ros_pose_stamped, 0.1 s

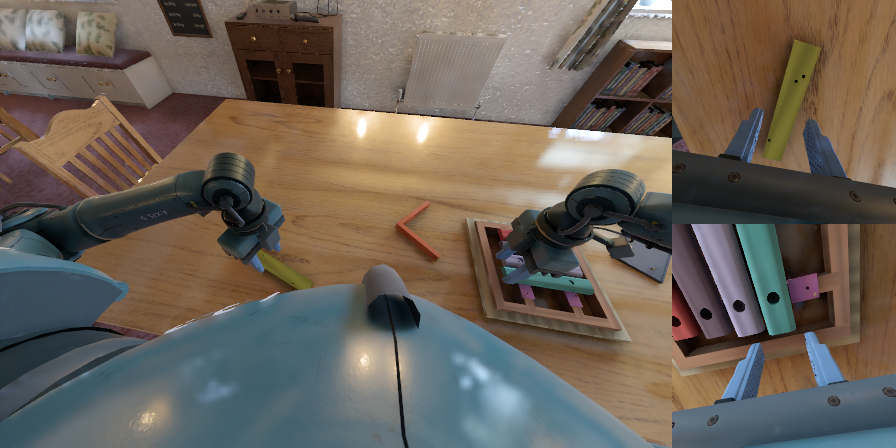R 376 -303 61, 0 1 -100, -100 0 0, 46. L 306 198 70, 0 0 -100, 95 -32 0, 46. Base. Camera 103 13 490, 59 11 -80, 18 -98 0
right_pose: {position: {x: 0.3763, y: -0.3033, z: 0.0606}, orientation: {x: -0.706, y: 0.708, z: 0.005, w: 0.005}}
right_gripper: {position: 0.0461}
left_pose: {position: {x: 0.3057, y: 0.1983, z: 0.0704}, orientation: {x: -0.813, y: -0.582, z: 0.000, w: 0.002}}
left_gripper: {position: 0.0458}
base: {forward: 0.0000, left: 0.0000, turn_left: 0.000}

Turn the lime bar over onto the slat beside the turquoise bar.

right_pose: {position: {x: 0.3731, y: -0.3028, z: 0.0796}, orientation: {x: -0.712, y: 0.702, z: 0.005, w: 0.005}}
left_pose: {position: {x: 0.3067, y: 0.1813, z: 0.0654}, orientation: {x: -0.823, y: -0.568, z: 0.002, w: -0.002}}
